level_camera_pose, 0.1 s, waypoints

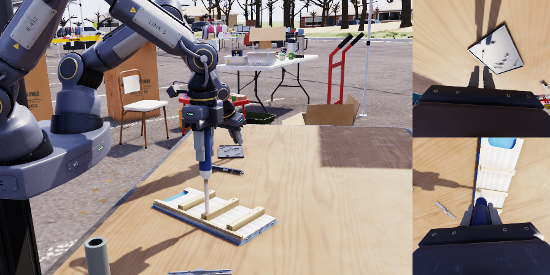R -14 290 898, 0 100 -1, 51 1 86, 31. L 103 412 1421, 33 89 33, -71 0 71, 9. Base. Camera 1231, -1 27 96, 100 4 0
R496572475500600499551501586031 L526603605533589533429500571009 B500500500

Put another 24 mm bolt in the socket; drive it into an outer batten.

R496571475499600500547501588000 L526603605533589532429501571010
